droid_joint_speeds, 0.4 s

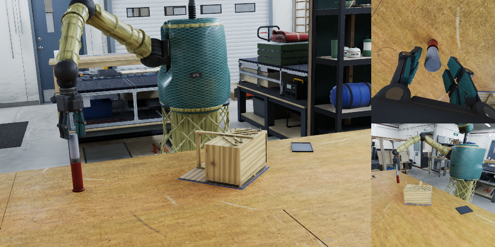R joints 127 34 14 75 -38 -58 -40, 859 -501 231, -1 0 -100, -70 72 0, 56. Torso joints 673. Base. Camera 2517 -99 626, -97 1 -22, 3 100 -5

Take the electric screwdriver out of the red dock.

[-0.17, 0.00, -0.01, -0.01, 0.00, 0.16, -0.01, 0.50, 0.000, 0.000, 0.000, 0.000]
